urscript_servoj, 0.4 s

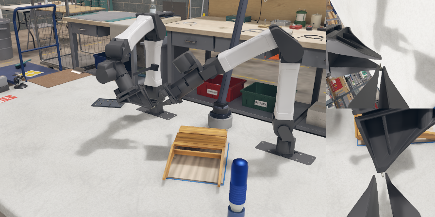R joints 9 -3 113 68 57 65, 281 -135 145, -6 54 -84, 83 49 26, 16. L joints 62 0 119 6 102 78, 271 -112 148, 55 -61 -57, -10 63 -77, 6. Camera 1151 657 618, -71 -59 -38, -64 77 -2
servoj([0.1648, -0.0527, 1.9750, 1.1842, 0.9957, 1.1419]) # right
rq_move(199) # right
servoj([1.0802, 0.0085, 2.0789, 0.0996, 1.7716, 1.3566]) # left
rq_move(234) # left

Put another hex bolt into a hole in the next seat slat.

servoj([0.0120, -0.0424, 1.9052, 1.2513, 1.0295, 1.0968]) # right
rq_move(189) # right
servoj([1.0802, 0.0085, 2.0710, 0.1413, 1.7716, 1.3669]) # left
rq_move(248) # left
